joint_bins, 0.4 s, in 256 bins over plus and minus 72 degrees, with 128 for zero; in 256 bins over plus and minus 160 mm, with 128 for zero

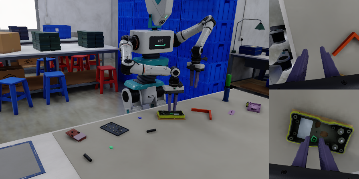R joints 65 31 -80 92 -112 87 83, 470 -136 807, 0 0 -100, -40 -91 0, 24. L joints 125 22 -138 114 -67 50 -21, 400 129 918, 0 0 -100, 100 0 0, 32. Torso joints 380. Base. Camera 1523 -1146 1401, -79 53 -31, 55 83 3

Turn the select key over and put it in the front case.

129 128 129 130 129 130 129 47 128 128 128 128 128 128 128 64 128 128 128 128
